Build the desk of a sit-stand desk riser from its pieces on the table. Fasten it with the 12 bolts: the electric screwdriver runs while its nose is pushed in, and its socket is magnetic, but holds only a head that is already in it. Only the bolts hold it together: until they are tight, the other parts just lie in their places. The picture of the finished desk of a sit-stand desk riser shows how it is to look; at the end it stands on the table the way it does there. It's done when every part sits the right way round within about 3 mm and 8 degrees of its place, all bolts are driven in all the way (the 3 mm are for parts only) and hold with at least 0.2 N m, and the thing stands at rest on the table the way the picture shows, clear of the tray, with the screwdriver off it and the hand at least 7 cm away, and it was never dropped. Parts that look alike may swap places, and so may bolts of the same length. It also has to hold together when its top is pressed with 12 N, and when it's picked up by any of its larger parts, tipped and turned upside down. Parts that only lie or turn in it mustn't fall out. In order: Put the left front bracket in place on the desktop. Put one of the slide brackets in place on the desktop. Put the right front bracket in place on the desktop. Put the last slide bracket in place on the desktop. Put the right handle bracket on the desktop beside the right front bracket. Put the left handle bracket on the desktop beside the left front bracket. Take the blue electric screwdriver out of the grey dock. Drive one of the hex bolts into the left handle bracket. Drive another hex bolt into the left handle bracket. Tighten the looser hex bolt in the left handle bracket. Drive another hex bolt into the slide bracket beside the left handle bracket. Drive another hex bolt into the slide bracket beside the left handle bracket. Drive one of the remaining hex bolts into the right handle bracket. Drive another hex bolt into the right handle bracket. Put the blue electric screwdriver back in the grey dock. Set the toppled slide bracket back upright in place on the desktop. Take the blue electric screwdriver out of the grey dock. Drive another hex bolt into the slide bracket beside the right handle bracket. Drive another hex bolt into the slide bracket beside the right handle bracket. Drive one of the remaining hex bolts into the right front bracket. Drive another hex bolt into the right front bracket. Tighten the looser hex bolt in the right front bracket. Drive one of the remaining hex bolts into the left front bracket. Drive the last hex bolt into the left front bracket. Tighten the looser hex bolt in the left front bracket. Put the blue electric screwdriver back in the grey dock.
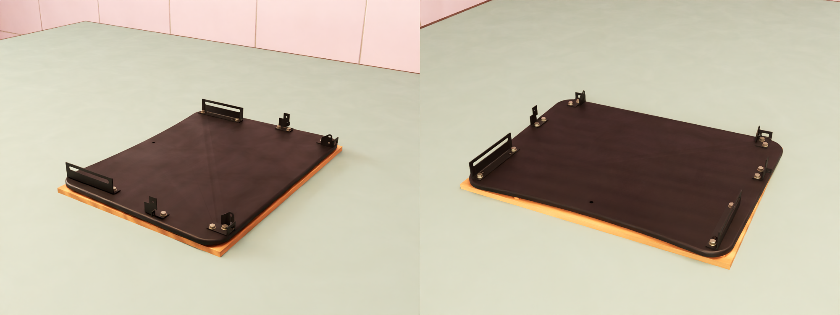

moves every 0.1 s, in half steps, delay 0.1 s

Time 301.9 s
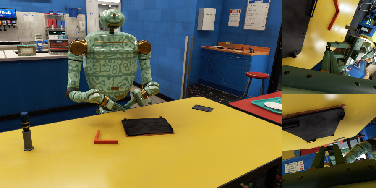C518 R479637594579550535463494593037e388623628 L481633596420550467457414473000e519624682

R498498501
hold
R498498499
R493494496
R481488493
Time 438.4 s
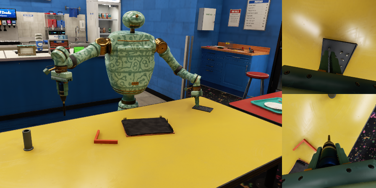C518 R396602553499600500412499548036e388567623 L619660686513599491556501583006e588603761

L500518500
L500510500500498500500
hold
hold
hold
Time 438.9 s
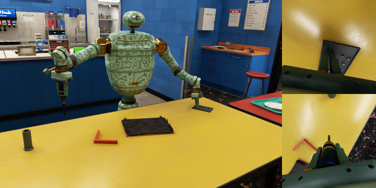C518 R396602553499600500412499548036e388567623 L619664686514599491551500586006e586605759

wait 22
L501500502
hold
hold
L500500500
hold
hold
hold
hold
hold
hold
hold
hold
hold
hold
hold
hold
hold
hold
hold
hold
hold
hold
hold
hold
hold
L500500500500500500494
hold
hold
L501500502
hold
hold
hold
hold
hold
hold
hold
hold
hold
hold
hold
hold
hold
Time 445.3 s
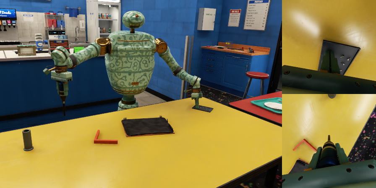C518 R396602553499600500412499548036e388567623 L620664686514599491551500586001e586605759

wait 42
L500498500
L500492500
L498476499
L493458498e507494504
L479454485499496504500
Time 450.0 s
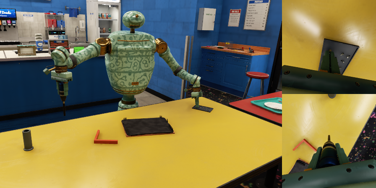C518 R396602553499600500412499548036e388567623 L619660685514599491552500586001e587604760

L459460470496492509500
L439472452497488513500
L424486440498484515500
R507498504 L416494435496482518500e489526443
R517498510501498496500 L414494436496484518500
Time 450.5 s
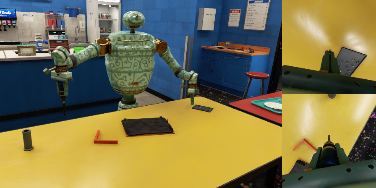C518 R396602553499600500412499548036e388567623 L604652673505599490541507591001e589606753

R536496519502496493500 L415494438496484518500
R557498528503494489500 L417496439496482518500e480526441
R573498534505492486500 L417498437499482519500
R580500536504492484500 L415500438499484519500e469524438
R583502538504492484500 L416500440498484517500
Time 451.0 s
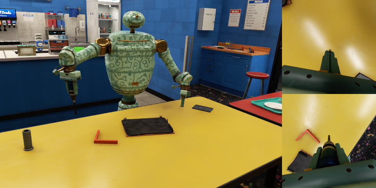C518 R410602559508600502410506543036e385569625 L581651656490599488524514596001e584613736

R583502538504490482500 L417500439500482516500
R583504540504490482500e505522505 L417500439500482516500e459516441
R583508540504492484500 L417498444501484518500
R583506540502492485500 L414496442501484518500
R581502540502492483500 L414492436500484516500e448508439
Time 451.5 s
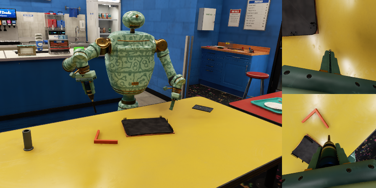C518 R433605570522597506408518536036e386573626 L558651639476596487506515599001e574617719

R579502541502492483500 L416492434500484516500
R579506539502490483500e523532500 L414492434503484518500
R583506540502490483500 L417492437503484518500
R584508542502492483500 L419490439503482518500
R584510542502492483500e532536502 L419490439503484518500
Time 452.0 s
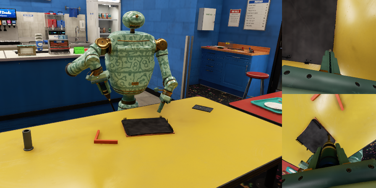C518 R456607580536593510410532529036e390581627 L535650621463592485488511599001e560617702

R583508540502492483500 L417488439505484517500
R583510540500492484500e540540504 L420488441505484517500
R583510540500492484500 L425488446504486515500
R576512537500494485500 L439490456503488512500
R560514530499496490500e539534512 L459490470500492508500
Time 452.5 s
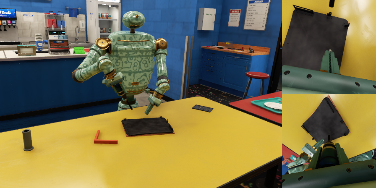C518 R479610591548586514413545522036e401591628 L514647605451586485474502596001e547611687

R541514520500498492500 L477494485500496506500
R522510513 L493498496
R508504506 L500500500500498500500
hold
R501498502500498500500
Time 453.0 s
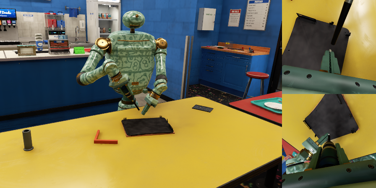C518 R487614595552584514415549521036e407597630 L509646602449584483470501596001e544609683

hold
R500496500
hold
hold
hold
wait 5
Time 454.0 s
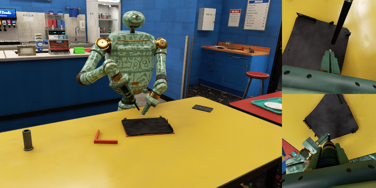C518 R487614595552584515415549521036e407597630 L509646602449584483470501596001e544609683

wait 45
R502504501499500498500
R505512503499502496500
R507516504
R510516506499500498500
R507508504501500498500
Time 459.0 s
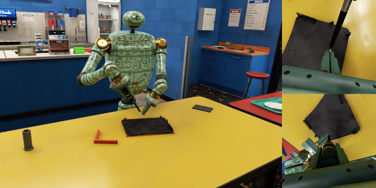C518 R488617595553584514416550521036e408599632 L509646602449584483470501596001e544609683

R502502501 L500496500
hold
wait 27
R502500501
R504502501
R505502503496496499500
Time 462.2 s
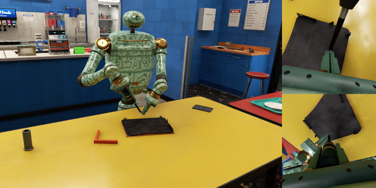C518 R489618595554583514416551521036e409600632 L509646602449584483470501596001e544609683

R505502503491488496500
R502502501484476494500
R502502501477464492500e512512507
R502500501471454491500
R503500503466448490500
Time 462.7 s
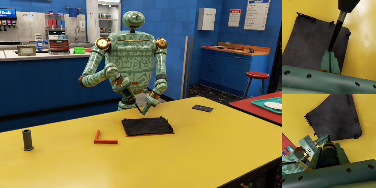C518 R490619595555582514417555500036e410602633 L510646602450585484470501595001e544609683

R502500501464446489500e515514508
R502500501464446489500
R503502503466450490500 L498496501
R501500504468452490500
R501500502473462493500e513510509
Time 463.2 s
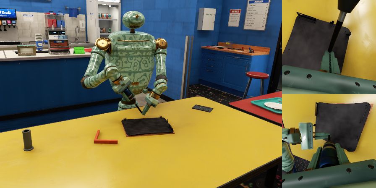C518 R491618596556582514436553444036e413604635 L510647602449585484470501595001e544609683

R501500502482474494500
hold
R501500502502502499500
R501500502507510502500
R501500502509514504500
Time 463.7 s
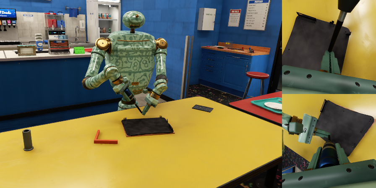C518 R491618596556581515451547427036e415606636 L510646602449585484470501596001e544609683

R501500502504506501500
R502502501495492497500
R502502501486478495500
R503502503478468494500
R503500503480470493500e514510507
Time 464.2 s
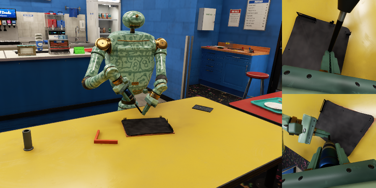C518 R491618596556581515453546425036e415605636 L510647602450585484470501595001e544609683

R502500501486480495500
R502500501493488498500
hold
hold
hold
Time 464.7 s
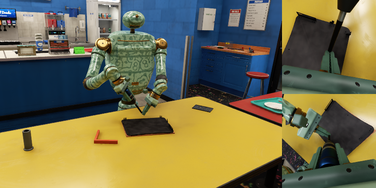C518 R492618596556581515468538413036e416606636 L510647602450585484470501595001e544609683

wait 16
R501500502502506501500
R501500502509514502500
R499498502516524504500
R497494503522532506500
R496496501520530505500
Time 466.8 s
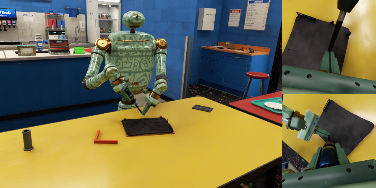C518 R491618596556582514458543420036e415606636 L510646602449585484470501596001e544609683

R498498501516524504500
R501500502513520503500e501502502
R503502503513518503500
R502502501518528506500
R502502501527540507500
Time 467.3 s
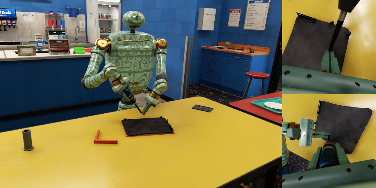C518 R491618596556582514440552439036e413605635 L510646602449585484470501596001e544609683

R502500499531548508500e495494495
R502500499534552510500
R502500501536554511500
R501500504536554511500
R499500502534552510500e493496498
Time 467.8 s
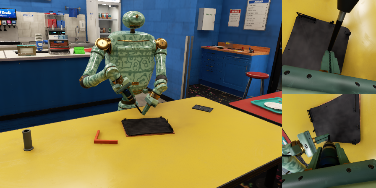C518 R490619595555583514418556489036e411602633 L510647602449585484470501596001e544609683

R501500502529546509500
R501500502522534506500
R501500502513520503500
R501500502502506499500
R502498501496494499500
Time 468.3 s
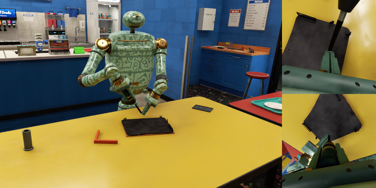C518 R489619596554583514418547533036e409601632 L510647602449585484470501596001e544609683

R502498501491488498500
R502498501491486496500
R502500501499498498500
R503502503509514502500
R503502503518526506500
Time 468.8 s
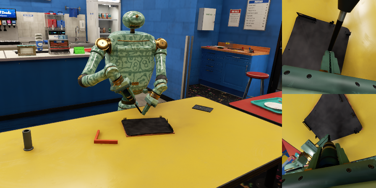C518 R490619595554583514417549527036e409601632 L510646602449585484470501595001e544609683

R502500501520532507500e501498498
R502500501516526504500
R502500501511516501500
R501500502504508501500
hold
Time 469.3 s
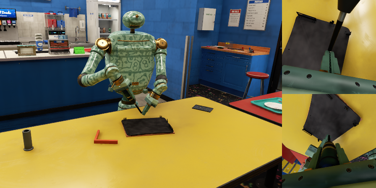C518 R490619596553583514424540552036e408600632 L510647602450585484470501596001e544609683

hold
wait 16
R502500501498496499500
R501500502493490498500
R499498502486480495500
R497494503480468493500
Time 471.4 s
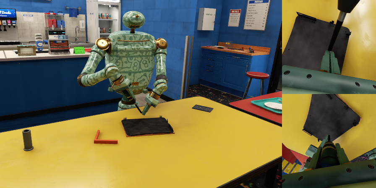C518 R489619596554583514424541550036e408600632 L510647602450585484470501596001e544609683

R498494501478466494500
R500496500482472494500
R501498502
R501502504500502500500
R502502501513520503500e504502501
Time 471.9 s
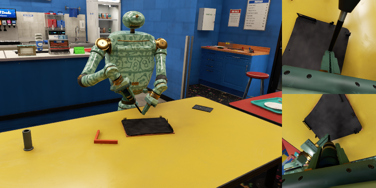C518 R489619596554583514417550524036e408600632 L510646602449584483470501596001e544609683

R502502501524536506500
R502500501529546509500
R502500501534550510500
R501500502536554509500e497492495
R501500502536556511500
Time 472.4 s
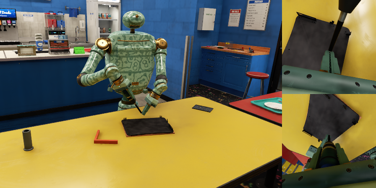C518 R489619596553583515428535560036e407599631 L510646602449585484470501595001e544609683

R501500502534552510500
R501500502532548510500
R501500502525540508500
R501498502518526506500e499500498
hold
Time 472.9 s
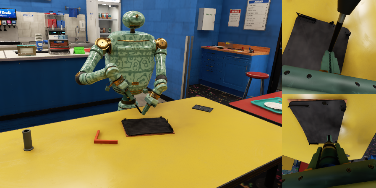C518 R489620597553583515463506593036e405596630 L510646602449585484470501596001e544609683

R500496500498498501500
R500496500493490498500
R498496501491486496500
R501498502496494499500
R501500502507510502500
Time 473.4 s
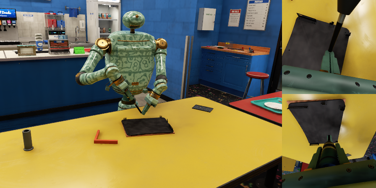C518 R489620597553583516462507592036e406597630 L509646602449584483470501596001e544609683

R501500502514520505500
R502498501516524506500e492486494
R503498503518526506500e466440472
R503498503516522504500e452412461
R497498503511516501500e463420469
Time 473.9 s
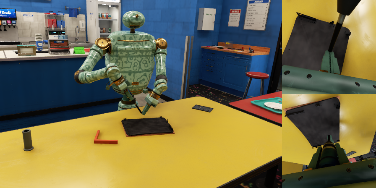C518 R489620597552584516478495597036e402590627 L510646602449585484470501596001e544609683

R496498501506508500500e479454483
hold
hold
hold
hold
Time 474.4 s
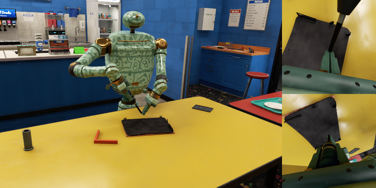C518 R489620597553583516486490598036e397580622 L510646602449585484470501596001e544609683

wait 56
L498500501500500500514
L498500501500500500510
R501496502
hold
R498494501
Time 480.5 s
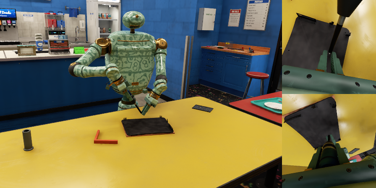C518 R489620598552584516486490598036e397580622 L509646601449584484470501596011e544609683

R494490500
R489484499498498501500
R482476496494492502500 L501498502
R478474496488484501500
R482480494478468504500 L505494503
